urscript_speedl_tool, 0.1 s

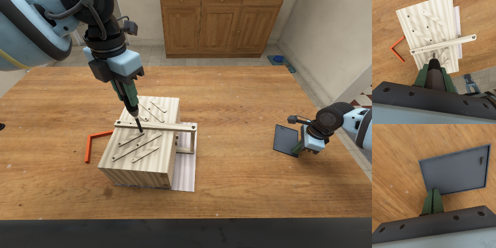R 449 559 311, 0 100 0, 40 0 92, 2. L -147 268 298, 0 100 -1, 85 -1 -52, 29. Base. Camera 586, 0 78 62, 100 0 0

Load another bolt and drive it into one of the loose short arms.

speedl(in_tool([0.000, 0.000, 0.000, 0.00, 0.00, 0.00]), a=5) # right
rq_move(255) # right
speedl(in_tool([0.000, 0.000, 0.000, 0.00, 0.00, 0.00]), a=5) # left
rq_move(255) # left
set_base([0.000, 0.000, 0.00])
